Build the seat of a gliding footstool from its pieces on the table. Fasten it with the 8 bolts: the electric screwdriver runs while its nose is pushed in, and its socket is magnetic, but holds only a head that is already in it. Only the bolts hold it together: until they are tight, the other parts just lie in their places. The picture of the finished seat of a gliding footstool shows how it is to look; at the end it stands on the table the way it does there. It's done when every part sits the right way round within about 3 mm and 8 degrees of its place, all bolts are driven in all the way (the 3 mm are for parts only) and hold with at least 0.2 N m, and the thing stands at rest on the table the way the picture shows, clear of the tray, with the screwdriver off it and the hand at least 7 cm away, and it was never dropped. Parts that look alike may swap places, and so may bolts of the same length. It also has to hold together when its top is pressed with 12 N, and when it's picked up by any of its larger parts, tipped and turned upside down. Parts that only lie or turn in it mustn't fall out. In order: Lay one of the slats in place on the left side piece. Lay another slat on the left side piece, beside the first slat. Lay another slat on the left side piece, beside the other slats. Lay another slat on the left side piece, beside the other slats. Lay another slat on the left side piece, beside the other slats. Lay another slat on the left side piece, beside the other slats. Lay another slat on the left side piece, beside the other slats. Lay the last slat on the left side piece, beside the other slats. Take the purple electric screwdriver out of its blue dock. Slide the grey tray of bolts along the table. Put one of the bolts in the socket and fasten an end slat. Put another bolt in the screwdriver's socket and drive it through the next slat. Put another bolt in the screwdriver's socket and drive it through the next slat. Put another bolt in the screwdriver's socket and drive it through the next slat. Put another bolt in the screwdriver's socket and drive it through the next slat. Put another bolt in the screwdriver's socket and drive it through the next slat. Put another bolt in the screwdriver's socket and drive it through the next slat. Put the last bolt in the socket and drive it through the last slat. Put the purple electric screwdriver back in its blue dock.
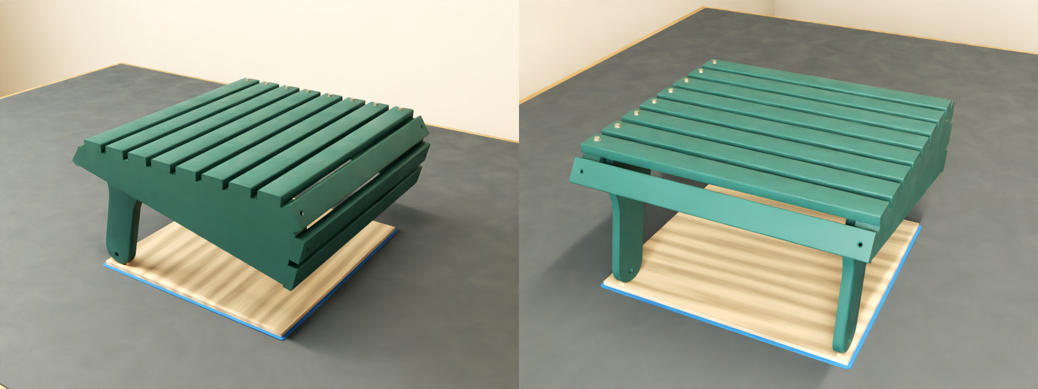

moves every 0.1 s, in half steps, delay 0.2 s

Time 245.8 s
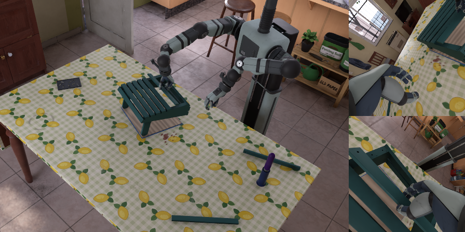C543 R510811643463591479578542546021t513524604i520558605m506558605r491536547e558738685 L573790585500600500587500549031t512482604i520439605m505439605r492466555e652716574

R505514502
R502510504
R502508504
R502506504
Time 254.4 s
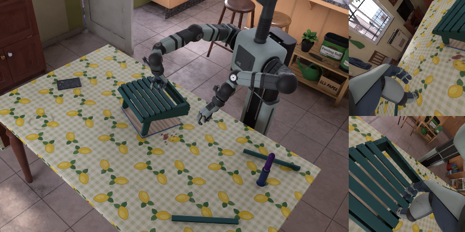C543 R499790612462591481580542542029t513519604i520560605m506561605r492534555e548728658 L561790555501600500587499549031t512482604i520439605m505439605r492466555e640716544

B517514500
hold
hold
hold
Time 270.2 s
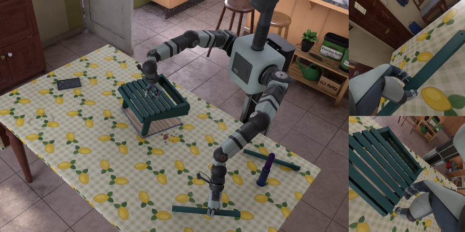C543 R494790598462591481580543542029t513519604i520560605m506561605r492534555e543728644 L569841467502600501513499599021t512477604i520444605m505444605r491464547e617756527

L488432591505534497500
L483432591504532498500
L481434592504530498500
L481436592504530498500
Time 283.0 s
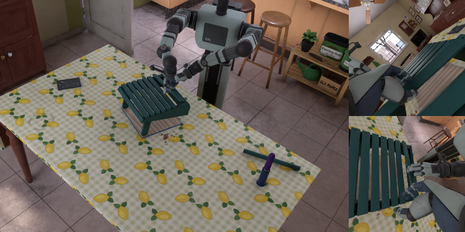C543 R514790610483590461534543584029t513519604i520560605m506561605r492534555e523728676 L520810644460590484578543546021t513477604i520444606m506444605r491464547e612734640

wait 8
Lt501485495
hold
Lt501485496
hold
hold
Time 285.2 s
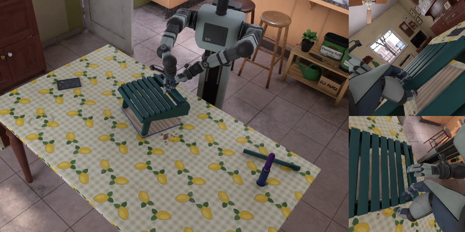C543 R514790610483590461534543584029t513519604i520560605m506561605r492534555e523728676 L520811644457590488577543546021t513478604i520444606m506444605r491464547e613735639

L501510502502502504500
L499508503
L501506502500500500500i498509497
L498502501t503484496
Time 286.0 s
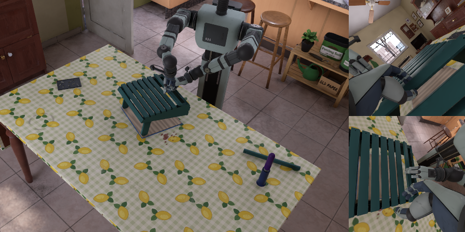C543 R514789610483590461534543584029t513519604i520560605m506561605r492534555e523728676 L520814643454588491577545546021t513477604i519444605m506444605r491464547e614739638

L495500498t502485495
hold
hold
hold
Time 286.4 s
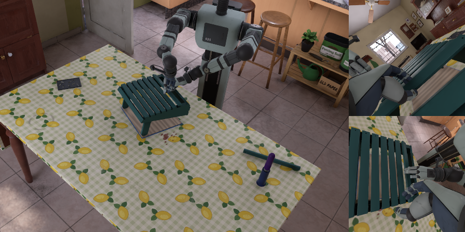C543 R514789610483590461534543584029t513519604i520560605m506561605r492534555e523728676 L519814642454588491577545546021t513477604i519444605m506444605r491464547e613739639

Lm499506499
hold
hold
hold
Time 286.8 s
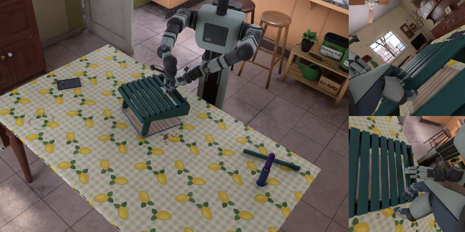C543 R514789610483590461534543584029t513519604i520560605m506561605r492534555e523728676 L519814642454588491577545546021t513477604i519444605m505444605r491464547e613739639

hold
Lt501485496
hold
Lm500506498
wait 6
Lt501492498i500504499m500503499
L501500502t500501500i500501500m500501500
Li500499500m500499500
hold
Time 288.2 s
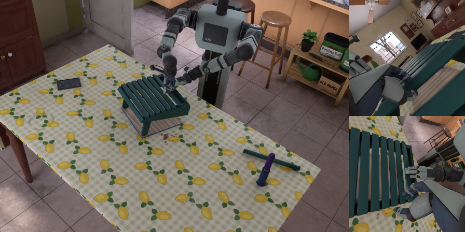C543 R514789610483590461534543584029t513519604i520560605m506561605r492534555e523728676 L519814642454588491577545546022t513478604i519444605m505444605r491464547e613739639

Lt500501500i500499500m500499500
Li500499500m500499500
L502498504t500502500i500498500m500497500
Lt500502500m500498500
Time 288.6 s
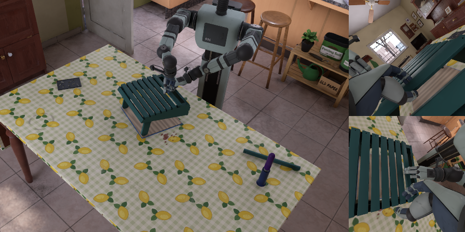C543 R514790610483590461534543584029t513519604i520560605m506561605r492534555e523728676 L519814642454588491577545546025t513480604i520442606m505442606r491464547e613739639

Lt500501500i500498500m500498500r500500501
Lr500501504
Lr501503505
Lr501502506
L504496503
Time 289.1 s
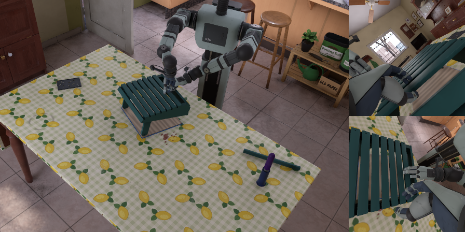C543 R514789610483590461534543584029t513519604i520560605m506561605r492534555e523728676 L519814642454588491577545546029t512481604i520440606m505439606r491464548e613739639

L506492503r500500503
L506488503r500500502
L509484504
L508478502
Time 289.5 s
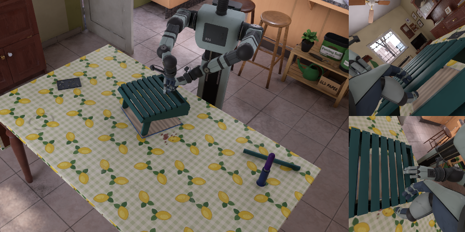C543 R514790610483590461534543584029t513519604i520560605m506561605r492534555e523728676 L519814643454588491577545546029t512481604i520440606m505439606r492466554e614738639

L504472503
L501470502
L501468502
L502474504
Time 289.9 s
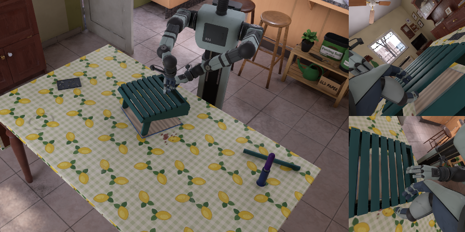C543 R514790610483590461534543584029t513519604i520560605m506561605r492534555e523728676 L521810643454588491577545546029t512481604i520440606m505439606r492466555e616735639

hold
hold
hold
hold
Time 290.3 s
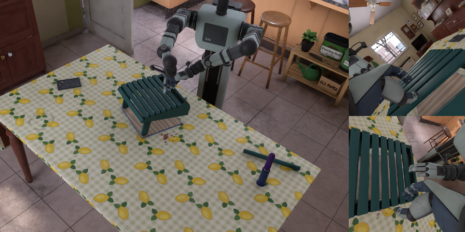C543 R514789610483590461534543584029t513519604i520560605m506561605r492534555e523728676 L521805643454588491577545546029t512481604i520440606m505439606r492466555e617731639

L501498502
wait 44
L501486502
L502470499
L516464491502496499500
L538470482503490496500e537480496
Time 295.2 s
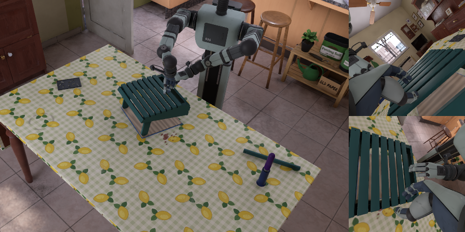C543 R514790610483590461534543584029t513519604i520560605m506561605r492534555e523728676 L521805643454588491577545546029t512481604i520440606m505439606r492466555e617731639

L563484469506486494500
L582500454508484493500
L591512449506486494500
L593516450505486493500
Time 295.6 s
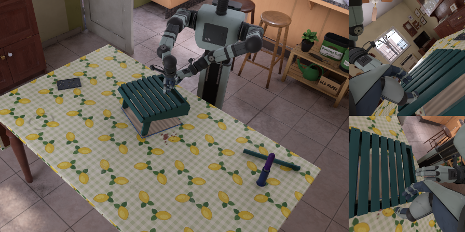C543 R514789610483590461534543584029t513519604i520560605m506561605r492534555e523728676 L527798639456589491575542552029t512481604i520440606m505439606r492466555e624726639

L593520450505488493500
L592520448503488494500e585516497
L593522445504490495500
L593524445506490494500
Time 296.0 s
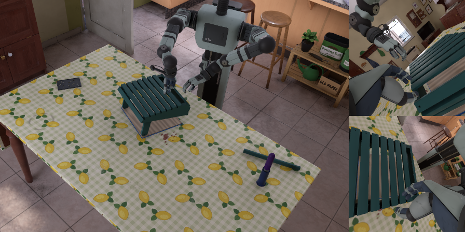C543 R514790610483590461534543584029t513519604i520560605m506561605r492534555e523728676 L544801629461592490571537560029t512481604i520440606m505439606r492466555e640725638

L592524444503490494500
L592522444503490494500
L592524444503490494500
L590526444503490494500
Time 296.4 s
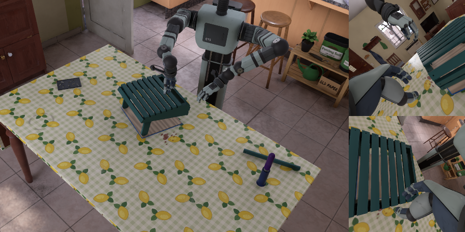C543 R515789610483590461534543584029t513519604i520560605m506561605r492534555e523728676 L566807615466593491567531567029t512481604i520440606m505439606r492466555e658729639

L590528447503490494500e552522517
L591526446505490493500
L590526447505490493500
L584526446503490494500
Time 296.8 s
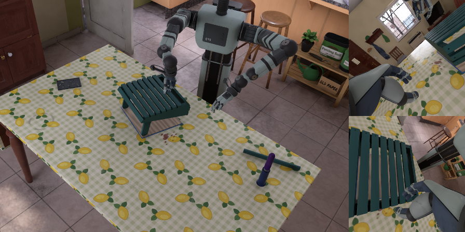C543 R515789610483590461534543584029t513519604i520560605m506561605r492534555e523728676 L586812603470595491564527572029t512481604i520440606m505439606r492466555e671732643

L583528444503488494500
L586530445504488491500
L586528445504488491500e511518503
L586526445504490491500
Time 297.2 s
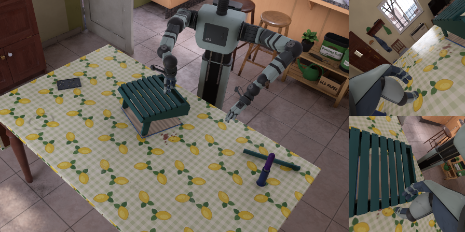C543 R515789610483590461534543584029t513519604i520560605m506561605r492534555e523728676 L604819591475597492559521578029t512481604i520440606m505439606r492466555e678735646

L586528445504488491500
L585530443504488491500
L584534446506486490500
L584534446505486488500
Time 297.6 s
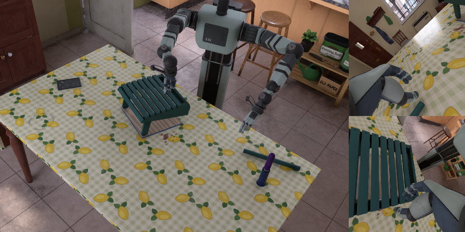C543 R515789610483590461534543584029t513519604i520560605m506561605r492534555e523728676 L621824581481598494555516582029t512481604i520440606m505439606r492466555e680738647

L582534449504484486500
L577534454506482486500
L564536463506482486500
L548538472504484486500
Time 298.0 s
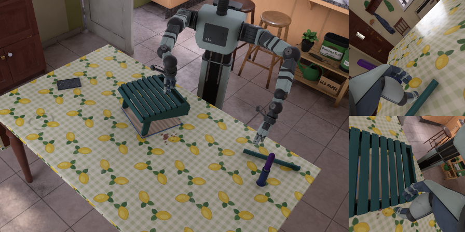C543 R515790610483590461534543584029t513519604i520560605m506561605r492534555e522728676 L641833567491599497546507589029t512481604i520440606m505439606r492466555e677743644

L529540482502490492500
L511540494
L501528502
L500510504
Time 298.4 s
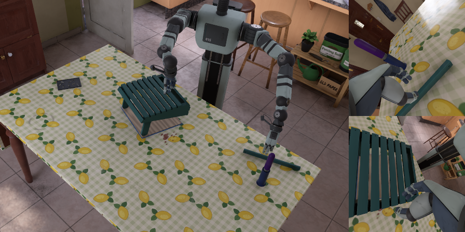C543 R515789610483590461534543584029t513519604i520560605m506561605r492534555e522728676 L652840561499600500537501593029t512481604i520440606m505439606r492466555e670750640

hold
L500498504499500498500
hold
hold
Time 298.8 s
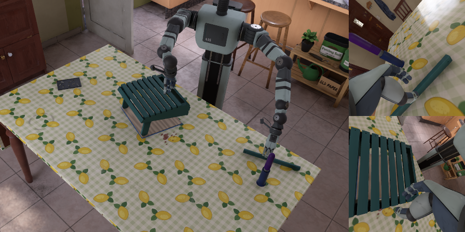C543 R515789610483590461534543584029t513519604i520560605m506561605r492534555e522728676 L653845560499600500536500593029t512481604i520440606m505439606r492466555e669753639

hold
L497496504
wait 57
L499500503
L497508504
L496518505
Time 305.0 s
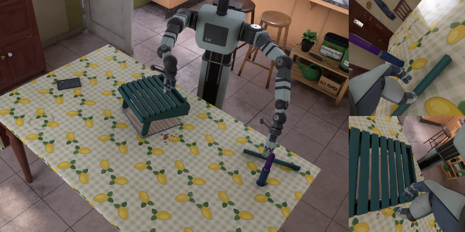C543 R515789610483590461534543584029t513519604i520560605m506561605r492534555e522728676 L652845560500600500536500593029t512481604i520440606m505439606r492466555e669753639

L497524506
L498524505
L500522504
L500518504t500499501i500502500m500502500
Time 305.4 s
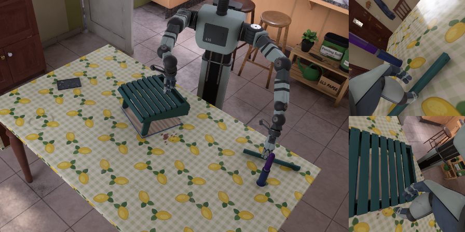C543 R515789610483590461534543584029t513519604i520560605m506561605r492534555e522728676 L652849560500600500536500593029t512481604i520440606m505439606r492466555e668756639

L497510504t500498500m500502499
L497506504t501491498i500506499m500506498r500500499
Lt500499500i500501500m500501500r500500501
hold
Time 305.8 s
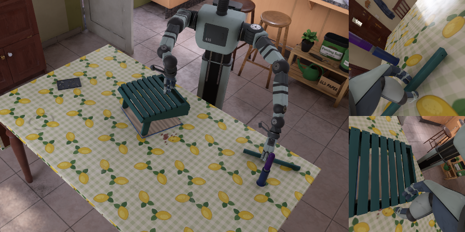C543 R515789610483590461534543584029t513519604i520560605m506561605r492534555e523728676 L652853561500600500536500593027t512481605i520441606m505441605r492466555e666760639

Li500499500r500500501
hold
Lt500495499i500504499m500503499r500500499
Lt501488497i500506499m500506498r500500497
Lt502482495i499509498m500509497
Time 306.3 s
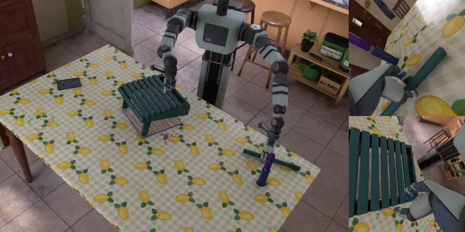C543 R515789610483590461534543584029t513519604i520560605m506561605r492534555e523728676 L652854561500600500536500593024t512479604i520443605m505442605r492466556e666761639

Lt502483494i499509498m499509497r500500497
Lt501487496i499507498m499507498r500500498
Li499508498r500500498
Lt501488496m500507498r500500498
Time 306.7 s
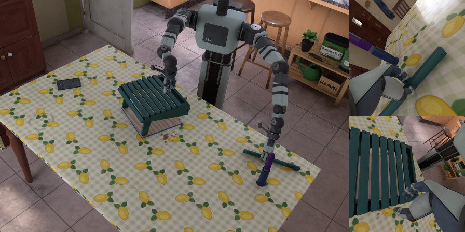C543 R515789610483590461534543584029t513519604i520560605m506561605r492534555e523728676 L652854561500600500536500593006t514468602i519449604m505449603r492466552e666761639

Lt501487495i499509497r500500498
L499498503t501486495i499510497m500508498r500500498
Lm500508497r500500498
Lt501485494r500499498
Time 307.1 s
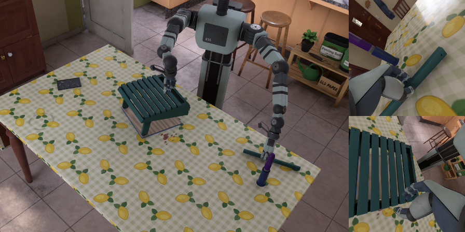C543 R515789610483590461534543584029t513519604i520560605m506561605r492534555e523728676 L652854561500600500536500593006t513468603i519450604m505450604r492466550e666761639

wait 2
Lr500499499
hold
Lt502484493
hold
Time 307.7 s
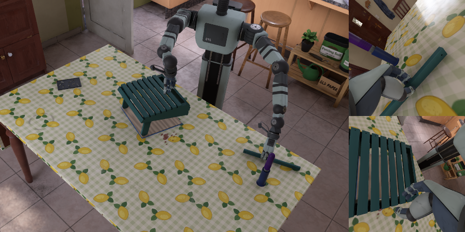C543 R515789610483590461534543584029t513519604i520560605m506561605r492534555e523728676 L652854561500600500536500593005t513468603i519451605m505450604r492464547e666761639

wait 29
Rt500498500i500502500m500501500 Lt501485494
R503488510t500495500i500504500m500504500 L497486504
R507474517499504498500t500498500i500502500m500501500 L497470504
R510466519502510495500t500496500i500504500m500504500 L496448502
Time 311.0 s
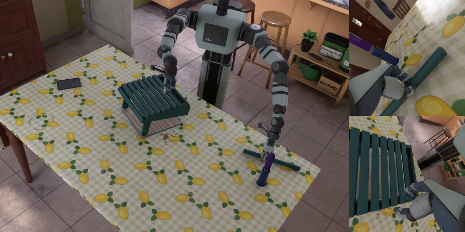C543 R515789610483590461534543584031t513518604i520561605m506561605r492534555e522728676 L652854561500600500536500593005t513468603i520450605m505450604r492464547e666761639

R511468521504520491500t500499500i500501500m500501500 L496432502500500500500i499508497e516458505
R511474517505528488500t500495500i500504500m500504500e482496505 L494420506506496506500
R512478514504532486500t500493500i500506500m500506500 L489412513510490515500
R517484514506534486500 L482416521517484518500t502485494
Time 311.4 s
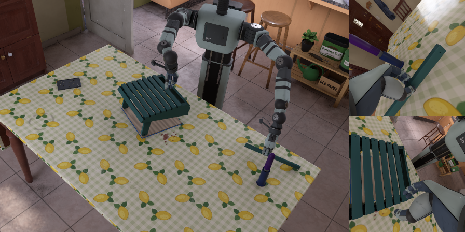C543 R517783613483592464544539580038t513515604i520565605m506565605r492534555e522722678 L651843560499600500536500593005t513468603i520451605m505450604r492464547e669753640

R520478512504536486500 L473416521520482524500
R524484514504536486500 L464428526522484524500
R525484514502536487500 L455434526524484523500
R529488512503538489500 L444438528526484522500
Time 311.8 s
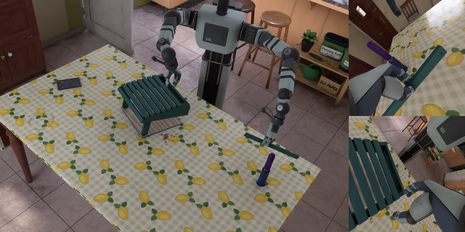C543 R521779615484595472567531568050t512508604i520570605m506570605r492534555e518720681 L647827565484598511526493596005t513468603i520451605m505450604r492464547e675743643

R530490509503538489500 L437442531527486522500
R534490509501538488500 L429446533527486522500
R537490510499536489500 L426452535529486521500
R541492509499536489500 L420456536528486519500
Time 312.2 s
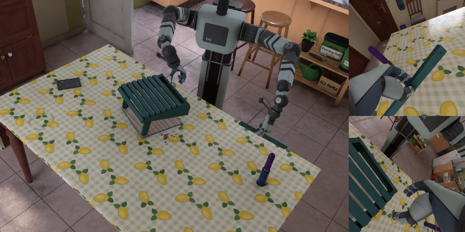C543 R527777616485596478585524547050t512508604i520570605m506570605r492534555e516715684 L635814571466590527518478596005t513468603i520451605m505450604r492464547e676736644

R543496509499538489500 L415462537530488518500
R546498505497538490500 L412468534530488518500
R548500504496538493500 L408474531532488517500
R551502502494536494500 L408478531531488515500
